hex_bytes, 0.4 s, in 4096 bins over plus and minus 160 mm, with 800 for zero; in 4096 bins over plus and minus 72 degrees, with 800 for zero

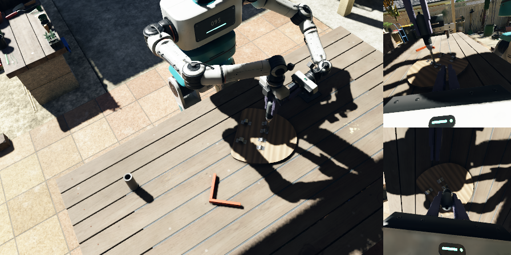R 212 1100 842, 0 100 1, 51 0 -86, 31. L 282 1202 961, -83 29 -48, -50 0 86, 8. Base. Camera 1287, -10 81 57, 99 12 0

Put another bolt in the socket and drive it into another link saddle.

817809831800800800D466D68D255A75B541861ED7800800800
